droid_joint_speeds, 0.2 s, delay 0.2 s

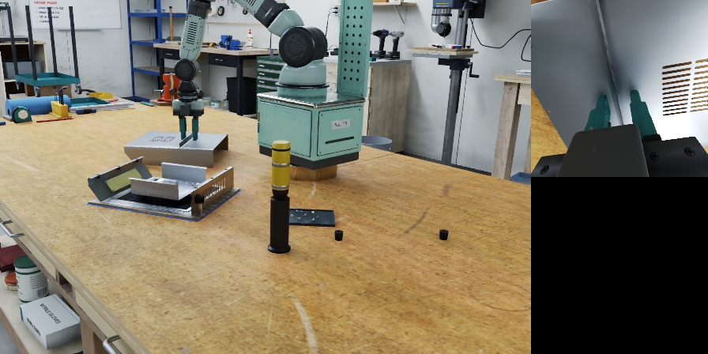R joints 66 47 6 121 -19 13 -87, 190 -376 834, -1 0 -100, 69 -72 -1, 30. Camera 1094 1133 1217, -61 -74 -29, -78 63 1

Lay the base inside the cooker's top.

[0.00, 0.00, 0.00, 0.00, 0.00, 0.00, 0.00, 1.00]
